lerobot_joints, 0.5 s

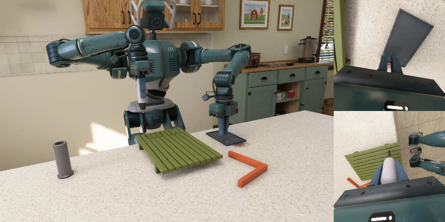R joints 100 48 -85 111 -79 98 -26, 416 -188 215, 0 1 -100, -100 0 0, 33. L joints 92 24 -108 81 -86 73 65, 517 106 42, 0 0 -100, -15 99 0, 10. Torso joints 319. Base. Camera 1165 -380 343, -90 35 -25, 37 93 -5
{"right_j1.pos": 99.7, "right_j2.pos": 48.4, "right_j3.pos": -85.3, "right_j4.pos": 111.4, "right_j5.pos": -79.5, "right_j6.pos": 98.2, "right_j7.pos": -26.0, "right_grip.pos": 30, "left_j1.pos": 91.5, "left_j2.pos": 23.6, "left_j3.pos": -108.0, "left_j4.pos": 81.1, "left_j5.pos": -85.8, "left_j6.pos": 72.9, "left_j7.pos": 65.2, "left_grip.pos": 9, "t1.pos": 319.4, "forward.pos": 0.0, "left.pos": 0.0, "turn_left.pos": 0.0}

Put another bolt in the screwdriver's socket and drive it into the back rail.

{"right_j1.pos": 99.2, "right_j2.pos": 47.7, "right_j3.pos": -85.5, "right_j4.pos": 109.8, "right_j5.pos": -80.2, "right_j6.pos": 98.0, "right_j7.pos": -27.0, "right_grip.pos": 0, "left_j1.pos": 91.5, "left_j2.pos": 23.7, "left_j3.pos": -108.0, "left_j4.pos": 81.2, "left_j5.pos": -85.8, "left_j6.pos": 72.8, "left_j7.pos": 65.2, "left_grip.pos": 9, "t1.pos": 319.5, "forward.pos": 0.0, "left.pos": 0.0, "turn_left.pos": 0.0}
